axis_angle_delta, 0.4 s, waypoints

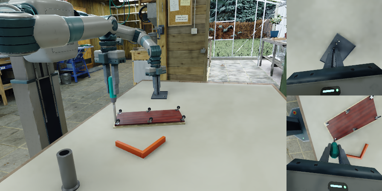R 482 -174 924, 0 0 -100, 96 -28 0, 28. L 542 293 776, 4 -4 -100, 63 78 -1, 8. Base. Camera 882 -897 1156, -33 89 -30, 94 33 -5

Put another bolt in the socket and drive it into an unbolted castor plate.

right position: 0.0 0.0 0.0; rotation: -0.45 0.25 -0.85 0.5; gripper: 0.0
left position: -0.1 0.0 -0.1; rotation: 0.12 -0.18 0.98 0.6; gripper: 0.6
base: 0.0 0.0 0.0
